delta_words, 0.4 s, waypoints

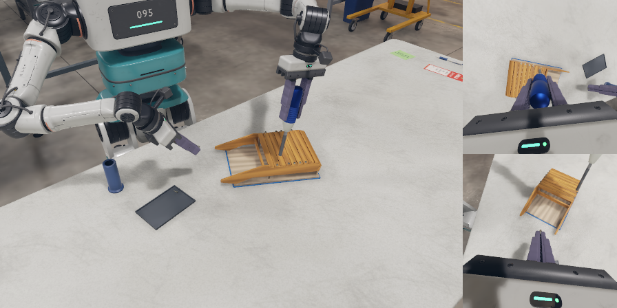R -113 687 864, 55 77 32, 51 0 -86, 2. L 163 577 882, -14 98 -10, -86 -17 -48, 37. Base. Camera 809, 0 63 77, 100 0 0

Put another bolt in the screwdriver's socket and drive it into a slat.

R left 1 down 1 tipaway 0 close 2 L left 100 up 9 away 19 tipnear 11 cw 10 tipleft 13 close 10 B500500500
